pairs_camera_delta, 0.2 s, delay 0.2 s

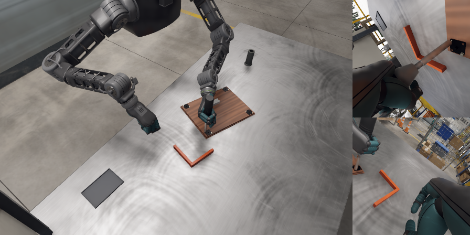R -111 47 994, 0 64 77, 83 43 -36, 7, tips 17 31 106, 18 62 108, 7 44 75, -10 40 66. L 174 32 1060, 58 74 -34, 81 -58 11, 0, tips 37 -65 101, 20 -35 72, 5 -34 71, -9 -30 68. Base. Camera 962, 0 -65 -76

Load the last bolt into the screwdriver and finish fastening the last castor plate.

R: position x=+0 y=+0 z=+0 grip=-1 thumb thumb_x=+0 thumb_y=+0 thumb_z=+0 index index_x=+0 index_y=-1 index_z=+0 middle middle_x=+0 middle_y=+0 middle_z=+0 ring ring_x=+0 ring_y=+0 ring_z=+1 | L: position x=+0 y=+2 z=+2 rotation rx=+0.2 ry=-0.2 rz=+0.1 thumb thumb_x=-3 thumb_y=-6 thumb_z=-3 index index_x=+2 index_y=-9 index_z=-15 middle middle_x=+0 middle_y=-10 middle_z=-17 ring ring_x=-2 ring_y=-12 ring_z=-19
